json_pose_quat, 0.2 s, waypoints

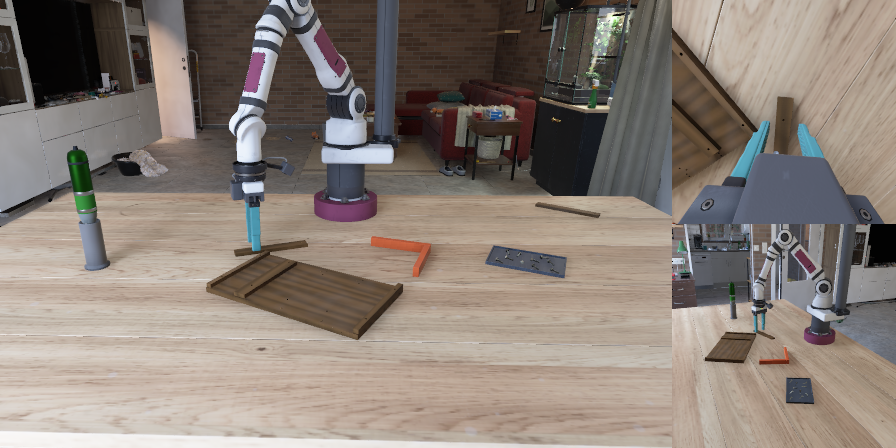R 281 -193 26, 0 -1 -100, -93 -37 0, 41. Camera 1231 17 410, -94 -3 -34, -3 100 0
{"arm": {"position": [0.281, -0.193, 0.026], "rotation": [0.002, 0.829, -0.560, 0.004], "gripper": 0.041}}

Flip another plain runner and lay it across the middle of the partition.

{"arm": {"position": [0.274, -0.174, 0.027], "rotation": [0.000, 0.829, -0.560, 0.001]}}
